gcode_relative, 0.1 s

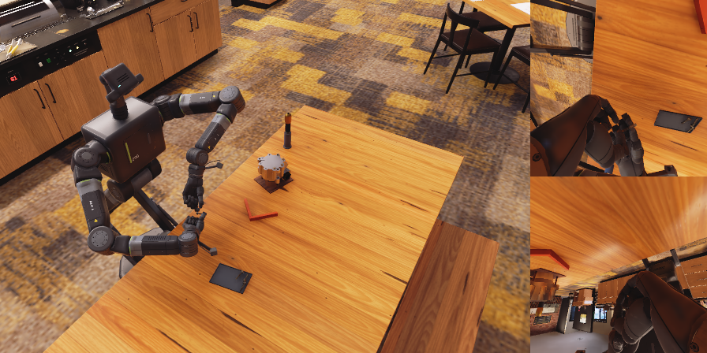R 434 -44 169, -26 95 17, -53 1 -85, 0, tips 18 36 106, 19 52 108, 7 45 63, -10 43 56, -22 41 51. L 418 -52 182, 63 -66 -40, 53 -1 85, 8, tips 18 -30 107, 18 -63 108, 7 -44 74, -10 -40 66, -21 -39 59. Base. Camera 1263 -829 1383, -41 62 -67, 84 54 -2

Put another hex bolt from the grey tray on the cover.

T2 G91 G1 X1.8 Y-1.7 Z-1.5 A0.3 B-0.4 C0.5 S8.4
